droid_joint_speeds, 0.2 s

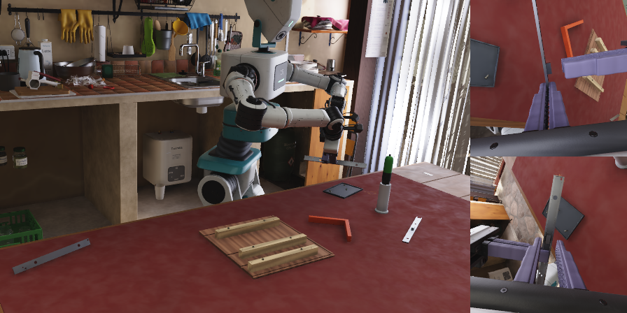R joints 67 66 -77 114 -66 56 33, 399 -128 172, 0 71 -71, 3 -71 -71, 26. L joints 75 31 -93 114 -100 41 81, 364 -94 147, 0 -70 -71, -1 -71 70, 4. Torso joints 366. Base. Camera 589 -1949 702, -29 91 -29, 95 31 5

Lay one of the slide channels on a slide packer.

[-0.01, -0.03, -0.01, 0.00, -0.03, -0.03, 0.02, 0.80, -0.01, -0.02, 0.00, 0.01, -0.02, 0.00, 0.05, 1.00, 0.000, 0.000, 0.000, 0.00]
